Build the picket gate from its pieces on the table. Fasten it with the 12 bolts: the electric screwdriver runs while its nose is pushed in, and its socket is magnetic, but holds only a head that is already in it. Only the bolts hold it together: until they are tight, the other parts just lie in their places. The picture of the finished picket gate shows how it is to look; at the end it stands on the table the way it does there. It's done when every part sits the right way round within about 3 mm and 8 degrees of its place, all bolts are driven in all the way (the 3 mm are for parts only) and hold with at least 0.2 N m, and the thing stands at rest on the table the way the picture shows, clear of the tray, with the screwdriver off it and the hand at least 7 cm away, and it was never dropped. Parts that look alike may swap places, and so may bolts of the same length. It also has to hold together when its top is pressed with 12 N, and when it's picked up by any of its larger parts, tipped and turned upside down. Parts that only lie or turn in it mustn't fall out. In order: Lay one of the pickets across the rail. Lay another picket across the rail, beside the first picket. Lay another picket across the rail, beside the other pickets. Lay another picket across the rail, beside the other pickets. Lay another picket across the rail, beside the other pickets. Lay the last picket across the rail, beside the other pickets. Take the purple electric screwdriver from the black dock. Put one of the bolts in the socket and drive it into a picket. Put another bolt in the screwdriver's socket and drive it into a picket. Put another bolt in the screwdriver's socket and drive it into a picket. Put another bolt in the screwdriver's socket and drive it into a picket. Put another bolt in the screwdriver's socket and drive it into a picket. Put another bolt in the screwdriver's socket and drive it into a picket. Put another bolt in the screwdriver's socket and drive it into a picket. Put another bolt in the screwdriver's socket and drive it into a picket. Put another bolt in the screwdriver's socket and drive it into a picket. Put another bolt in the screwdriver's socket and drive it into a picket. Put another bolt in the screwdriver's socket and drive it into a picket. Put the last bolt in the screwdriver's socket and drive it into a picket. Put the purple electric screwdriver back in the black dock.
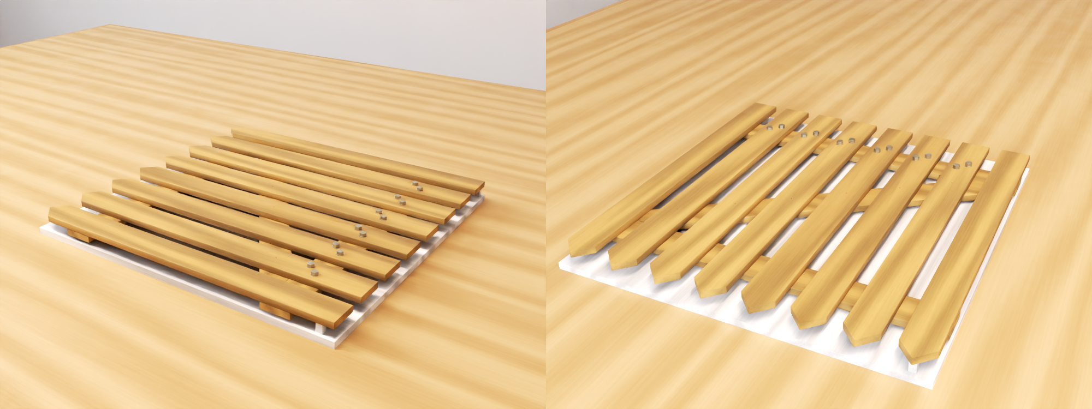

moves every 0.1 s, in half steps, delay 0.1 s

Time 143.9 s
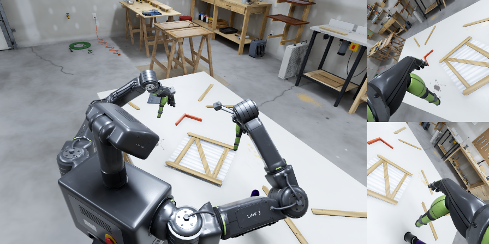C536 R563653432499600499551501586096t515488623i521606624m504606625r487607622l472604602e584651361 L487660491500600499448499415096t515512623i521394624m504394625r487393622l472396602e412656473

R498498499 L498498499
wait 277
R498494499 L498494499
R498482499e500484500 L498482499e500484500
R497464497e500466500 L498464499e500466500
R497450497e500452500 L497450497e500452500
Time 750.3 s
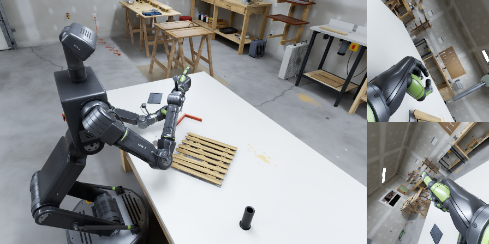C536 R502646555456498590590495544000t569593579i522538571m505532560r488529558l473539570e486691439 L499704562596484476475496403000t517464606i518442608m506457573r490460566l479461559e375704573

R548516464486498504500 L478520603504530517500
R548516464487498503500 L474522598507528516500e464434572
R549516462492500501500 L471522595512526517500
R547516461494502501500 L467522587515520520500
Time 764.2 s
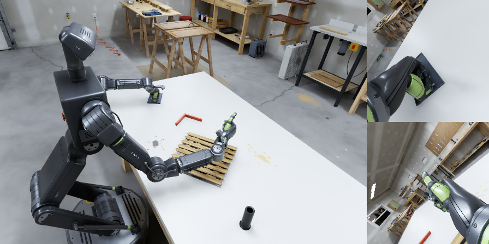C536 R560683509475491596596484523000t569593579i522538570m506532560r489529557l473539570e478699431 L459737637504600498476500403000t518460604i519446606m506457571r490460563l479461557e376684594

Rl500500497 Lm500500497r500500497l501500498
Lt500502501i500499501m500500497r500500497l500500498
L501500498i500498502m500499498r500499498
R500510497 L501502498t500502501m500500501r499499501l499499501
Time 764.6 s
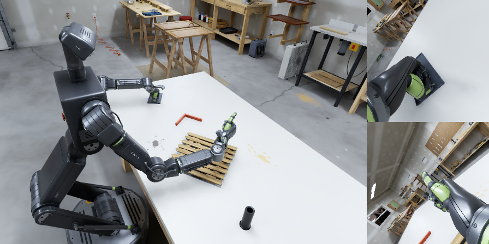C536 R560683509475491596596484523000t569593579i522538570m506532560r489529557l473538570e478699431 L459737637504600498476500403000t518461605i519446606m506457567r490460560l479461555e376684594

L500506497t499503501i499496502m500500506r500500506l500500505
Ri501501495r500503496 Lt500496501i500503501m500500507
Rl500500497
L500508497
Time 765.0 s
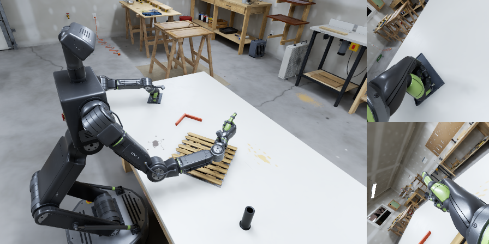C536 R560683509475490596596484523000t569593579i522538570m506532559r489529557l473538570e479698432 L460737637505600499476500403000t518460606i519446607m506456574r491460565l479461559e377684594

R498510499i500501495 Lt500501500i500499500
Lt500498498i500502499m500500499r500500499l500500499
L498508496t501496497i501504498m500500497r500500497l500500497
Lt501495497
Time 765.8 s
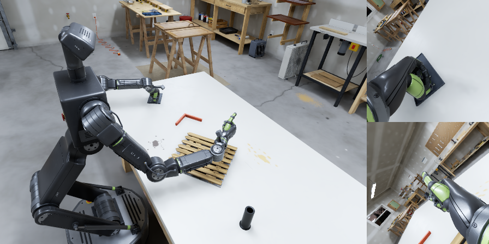C536 R560683509475491596596484523000t569593579i522538570m506532559r489529557l473538570e478699432 L460737637505600499476500403000t518460605i520447607m506456569r490460561l479460555e377686592

L498496496t500498499m500500497l500500498
L498488496m500500497l500499498
L498482499t500498499i500502499r500499499l500499499
L500484500m500499500r500499500
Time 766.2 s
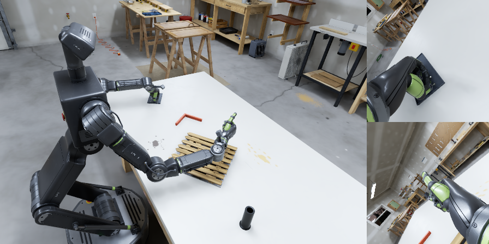C536 R560683509475491596596484523000t569593579i522538570m506532559r489529557l473538570e478698432 L459736636505600498476500403000t518460606i520447607m506456566r490459559l478459553e377687591

Lt500499500m500500501r500500501l500500501
L500496497m500500502
Lr500500501l501501502
Lm500500502r500500501
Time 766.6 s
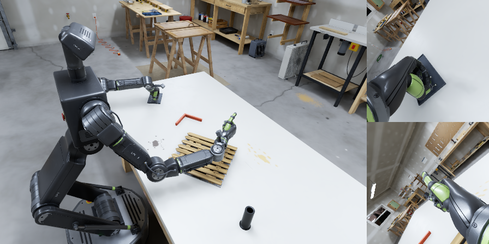C536 R560683509475491596596484523000t569593579i522538570m506532559r489529557l473538570e478698432 L459735637504600498476500403000t518460606i519447607m506456567r490458560l479460554e377686592

Lr500500501
Ll500500501
Lm500500501r500500501
hold
hold
Li500501499
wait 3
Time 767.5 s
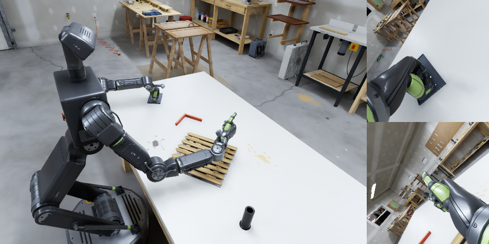C536 R560683509475491596596484523000t569593579i522538570m506532559r489529557l473538570e478699432 L459735637504600498476500403000t518460606i519447607m507456569r490459561l479460555e377686592

R500508497
R501488496
R499464494
R499464494
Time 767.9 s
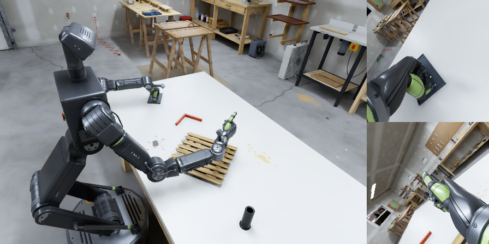C536 R561681509475490596596485523000t569593579i522538570m506532559r489529557l473538570e479698431 L460735637504600498476500403000t518460606i519447607m507456569r490459561l479460555e377686592

hold
hold
hold
Lt499500500
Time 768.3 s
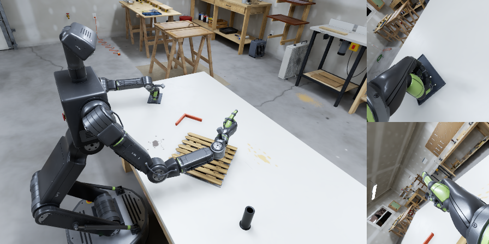C536 R561678509475489596596485523000t569593579i522538570m506532559r489529557l473538570e479698430 L460735637504600499476500403000t518460606i519447607m507456569r490459561l479460555e377686592

hold
hold
hold
hold
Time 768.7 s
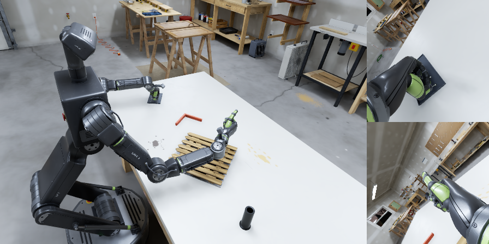C536 R561678509475489596596485523000t569593579i522538570m506532559r489529557l473538570e479698430 L460735637504600499476500403000t517460606i519447607m507456569r490459561l479460555e377686592

hold
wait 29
Lt501500500
hold
hold
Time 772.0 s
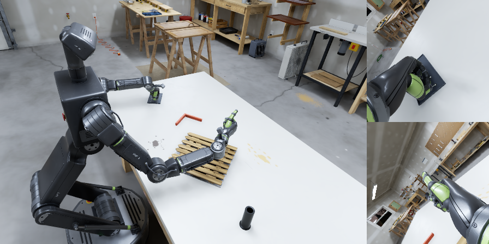C536 R561678509475489596596485523000t569593579i522538570m506532559r489529557l473538570e479698430 L460735637504600499476500403000t518460606i519447607m507456569r490459561l479460555e377686592

Lt500499500
hold
R497494500 L498496499500502497500
R494488501500498500500 L498496499501504493500
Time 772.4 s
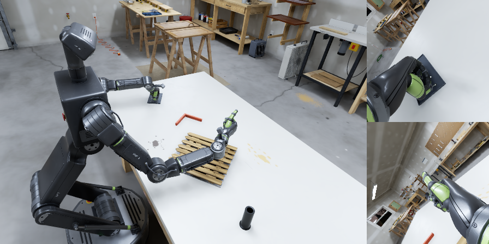C536 R561678509475489596596485523000t569593579i522538570m506532559r489529557l473538570e479698430 L460735637504600499476500403000t518460606i519447607m507456569r490459561l479460555e377686592

R488482505 L496494499500508487500
R477476512498496499500 L493492499499512479500
R469474519498494499500 L490490500500516472500
R464472522500492500500 L491490498500518469500
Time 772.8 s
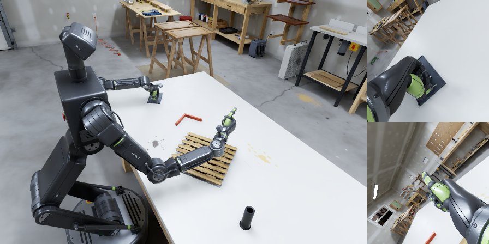C536 R558675510474489596596485525000t569593579i522538570m506532559r489529557l473538570e479698429 L460734637514599498471502404000t518460606i519447607m507456569r490459561l479460555e371686592

R463472524500492500500 L491490498500520469500
R463472524498492499500 L494490498500520469500
R463472524498492499500 L494492498498520467500
R461474525500492500500 L494492498497520469500
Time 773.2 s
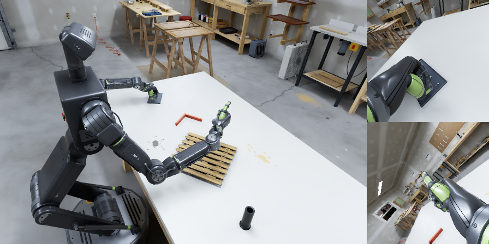C536 R550669516468489594594485530000t569593579i522538570m506532559r489529557l473538570e478699428 L459732636535593494459510409000t518460606i519447607m507456569r490459561l479460555e359684592

R464474525500492500500 L493492496497520469500
R464472525498492499500 L495492496495520468500
R467470522498492499500 L498494493496520471500
R467474522500492500500e508494494 L498492493495516475500
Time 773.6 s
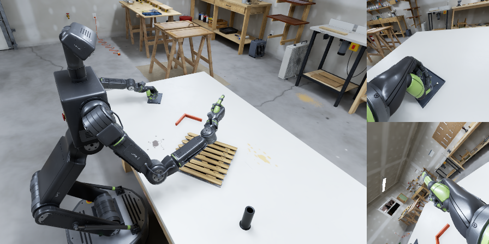C536 R542664521463489592592485536000t569593579i522538570m506532559r489529557l473538570e478699428 L459731635554583485449518416000t518460606i519447607m507456569r490459561l479460555e351679593

R469476519500494500500 L498492493497512479500
R468474517500494500500 L498492496497510482500
R468472517498494499500 L497492497497508485500e521448528
R468474520498492499500 L495492496496510483500
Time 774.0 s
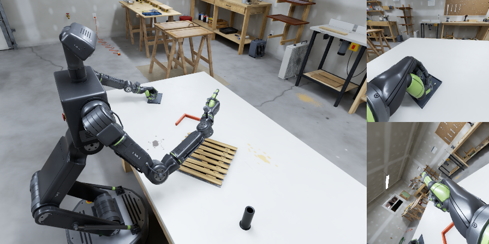C536 R534659527458489590590485541000t569593579i522538570m506532559r489529557l473538570e480697427 L459729635566572477444526421000t518460606i519447607m507456569r490459561l479460555e353665601

R465474523500492500500 L497496485494514479500
R463474524500492500500 L502490481492514475500
R463472524498492499500 L506490474489516473500
R464470522500492497500 L509486466486516470500
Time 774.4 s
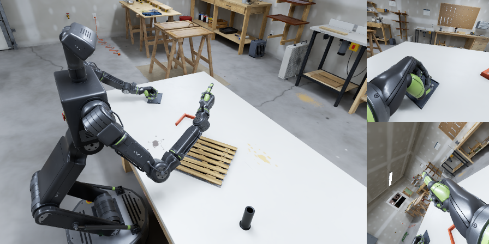C536 R528654531453489588588486545000t569593579i522538570m506532559r489529557l473538570e481696428 L459728633573561469442531425000t518460606i519447607m507456569r490459561l479460555e356663602

R464472522500492500500 L515484460484514469500
R463474524500492500500 L519480448482510472500i500501500
R463472524498494499500 L526474436479506472500
R463472524498492499500 L531470427478500474500
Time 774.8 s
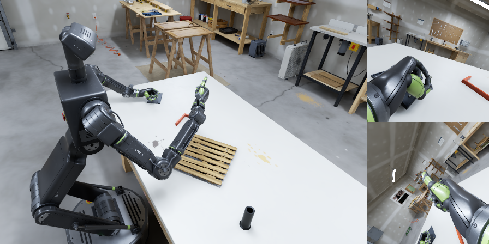C536 R519648538448489584585485551000t569593579i522538570m506532559r489529557l473538570e483694431 L464723622581537454442535426000t518460606i519447607m507456569r490459561l479460555e360669600

R464470522500492500500 L537468417476496475500
R464470522500492500500 L539470411475492480500
R464472522498494499500 L540470406476490483500
R463472524500494497500 L540472406479488485500
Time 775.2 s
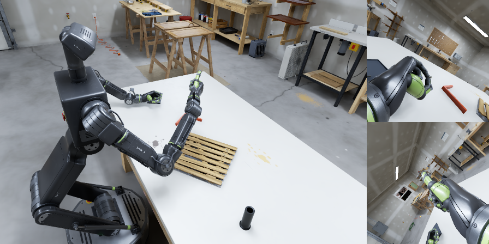C536 R511643543443489581582486556000t569593579i522538570m506532559r489529557l473538570e485692434 L472717605587514453451530418000t518460606i519447607m507456569r490459561l479460555e359677596

R463472524501492498500 L542474408479486485500e513552469
R463472524500492500500 L540474406479486488500
R464472522498492499500 L542474405479484488500
R463470524498492499500 L542474405480484489500
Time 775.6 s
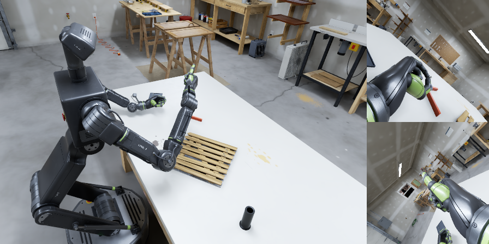C536 R504638548439489578579485559000t569593579i522538570m506532559r489529557l473538570e487691438 L481711588592500460461522411000t518460606i519447607m507456569r490459561l479460555e361686591

R464470522500492500500 L542474405482482488500
R463472524500492500500 L542474405482482488500t500499499e550564430
R461472522498492499500 L543478403482482488500
R464472522498494499500 L542476408483482489500
